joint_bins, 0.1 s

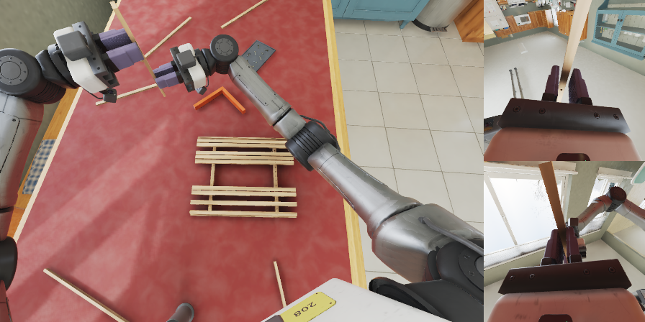R joints 49 10 -27 67 110 -70 -87, 639 -11 228, 0 100 0, -96 0 -29, 11. L joints 69 28 -58 84 140 -46 99, 600 9 358, 0 -100 0, 96 0 29, 20. Torso joints 354. Base. Head -26 69. Camera 210 -25 637, 32 -16 -93, -44 -90 0

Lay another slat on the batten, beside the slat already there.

128 128 128 128 128 128 128 0 129 130 128 129 128 127 129 135 128 128 128 128 128 128
